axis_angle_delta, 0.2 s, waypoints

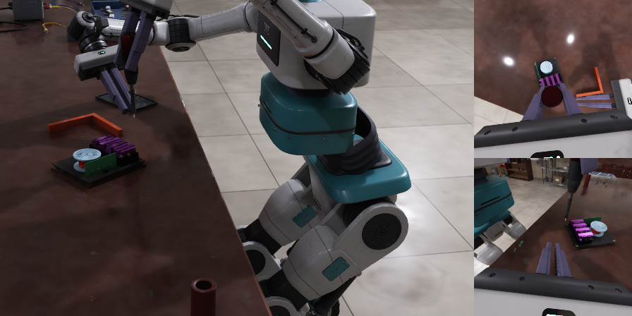R 463 -84 77, -36 74 -57, 92 37 -11, 10. L 472 29 224, 34 17 -92, 45 -89 0, 37. Base. Camera 589 1675 758, -20 -88 -42, -98 21 4

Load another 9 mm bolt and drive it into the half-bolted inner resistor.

right position: 0.0 -4.9 0.8; rotation: -0.88 0.21 -0.43 14.2; gripper: 1.0
left position: 2.1 2.7 -0.1; rotation: -0.03 0.02 -1.00 17.4; gripper: 2.6
